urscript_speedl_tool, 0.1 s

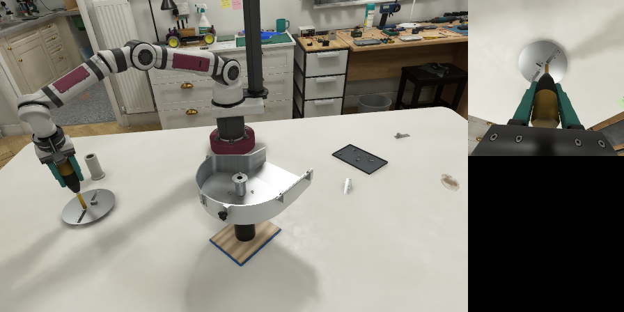R -505 492 676, -11 98 18, -86 0 -51, 36. Camera 613, -5 56 83, 100 9 0

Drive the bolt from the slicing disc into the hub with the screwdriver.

speedl(in_tool([0.003, -0.001, 0.010, 0.00, 0.00, 0.00]), a=5)
rq_move(172)
